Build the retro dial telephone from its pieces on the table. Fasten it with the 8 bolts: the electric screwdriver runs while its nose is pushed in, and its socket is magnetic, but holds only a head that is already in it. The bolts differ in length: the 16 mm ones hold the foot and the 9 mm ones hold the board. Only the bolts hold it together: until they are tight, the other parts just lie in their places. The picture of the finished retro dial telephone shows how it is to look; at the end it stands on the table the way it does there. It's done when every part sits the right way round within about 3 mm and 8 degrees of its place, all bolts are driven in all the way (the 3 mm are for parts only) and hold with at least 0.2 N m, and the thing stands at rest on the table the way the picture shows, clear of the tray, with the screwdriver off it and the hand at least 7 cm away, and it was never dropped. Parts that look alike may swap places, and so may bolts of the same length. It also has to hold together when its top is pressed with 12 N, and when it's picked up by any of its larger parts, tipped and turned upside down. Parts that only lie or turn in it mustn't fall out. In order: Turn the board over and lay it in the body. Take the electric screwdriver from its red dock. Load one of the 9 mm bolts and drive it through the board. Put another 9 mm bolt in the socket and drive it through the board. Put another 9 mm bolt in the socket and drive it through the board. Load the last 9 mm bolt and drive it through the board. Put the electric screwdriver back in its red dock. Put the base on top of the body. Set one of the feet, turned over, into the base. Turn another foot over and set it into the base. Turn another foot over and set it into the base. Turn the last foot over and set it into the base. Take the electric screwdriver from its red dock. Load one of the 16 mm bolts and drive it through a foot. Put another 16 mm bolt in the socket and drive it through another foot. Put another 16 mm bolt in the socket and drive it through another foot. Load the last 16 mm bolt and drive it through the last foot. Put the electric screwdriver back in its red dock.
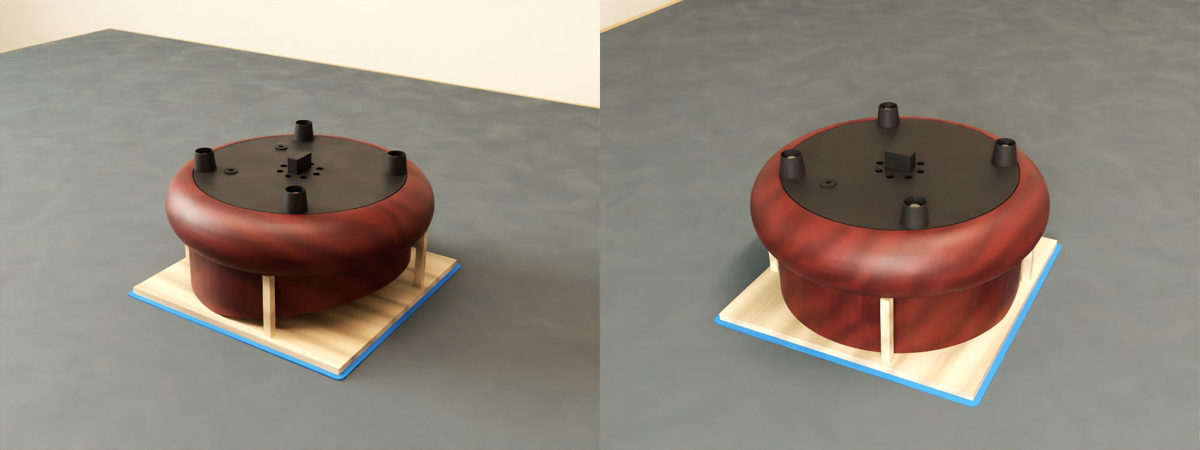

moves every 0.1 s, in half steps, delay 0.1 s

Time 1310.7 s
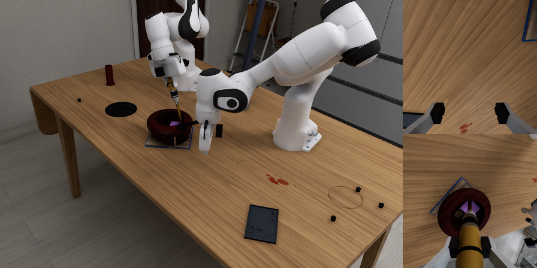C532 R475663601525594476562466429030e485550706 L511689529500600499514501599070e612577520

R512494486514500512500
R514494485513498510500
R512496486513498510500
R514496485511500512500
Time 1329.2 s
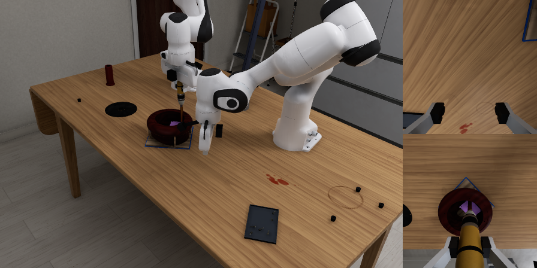C532 R484661591503600502566500425030e482552693 L511689529500600499514501599070e612577520

hold
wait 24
R498498501499500498500
R495498504498500497500
R493498508495500496500
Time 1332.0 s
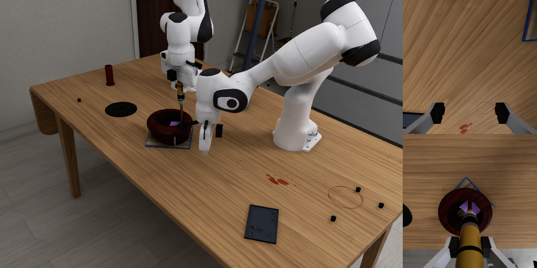C532 R484661591503600502566499425030e482552694 L511689529500600499514501599070e612577520

R493498508495500496500
R493498508495500496500
R493498508495500496500
R495498506496500498500
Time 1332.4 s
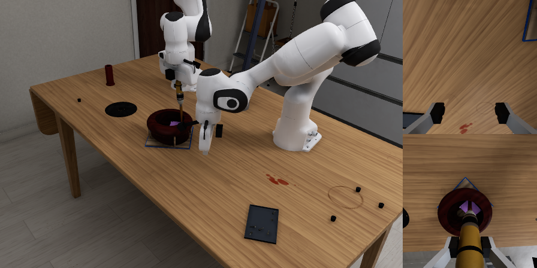C532 R483661592507600498566494425030e483552696 L511689529500600499514501599070e612577520

R495496504499500498500
hold
hold
R500498500
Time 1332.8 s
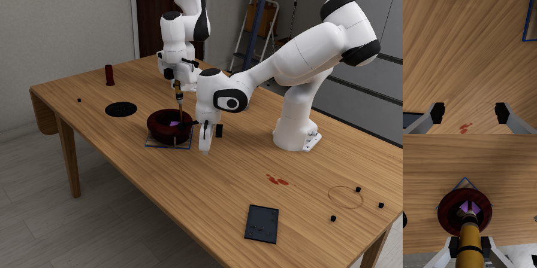C532 R482661593509600496566491425030e483551697 L511689529500600499514501599070e612577520

hold
hold
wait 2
R500498500501500502500
R503496498502500503500
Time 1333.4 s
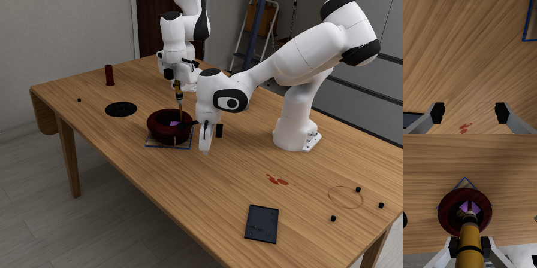C532 R482661593508600496566491425030e483551697 L511689529500600499514501599070e612577520

R505496494505500506500
R507496492506500505500
R507498492506500505500
R507498492505500504500
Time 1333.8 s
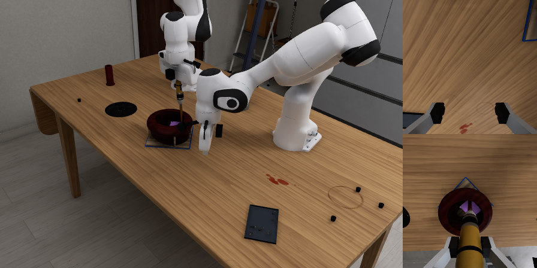C532 R483661592505600500566496425030e483552696 L511689529500600499514501599070e612577520

R507498492504500505500
R505498494505500504500
R507498492504498505500
R507500492504500505500
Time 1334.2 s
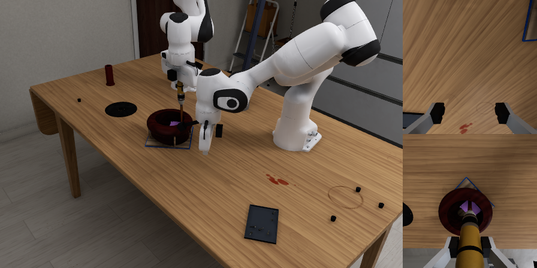C532 R485661590502600504566501425030e482552693 L511689529500600499514501599070e612577520

R505500494504500505500
hold
hold
hold
hold
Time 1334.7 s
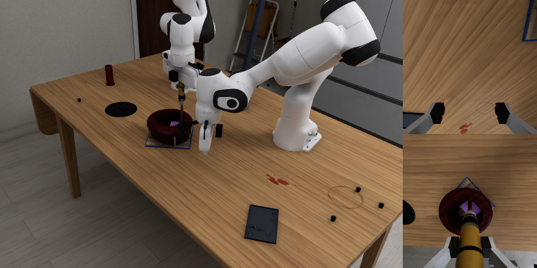C532 R486661589500600506566505425030e482553691 L511689529500600499514501599070e612577520

hold
R502498499
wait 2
R498498501499500498500
R495498504495500496500
R492498506494500495500
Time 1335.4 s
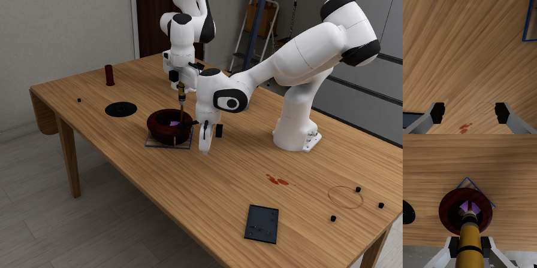C532 R486661589500600506566505425030e482553691 L511689529500600499514501599070e612577520

R492498506494500495500
R495498504
hold
R500498500
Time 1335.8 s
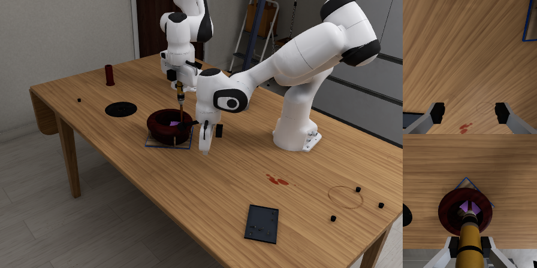C532 R484661591503600502566500425030e482552693 L511689529500600499514501599070e612577520

hold
hold
hold
hold
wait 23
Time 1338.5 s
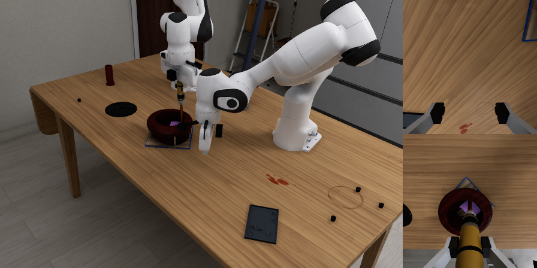C532 R484661591503600502566500425030e482552694 L511689529500600499514501599070e612577520

hold
hold
hold
hold
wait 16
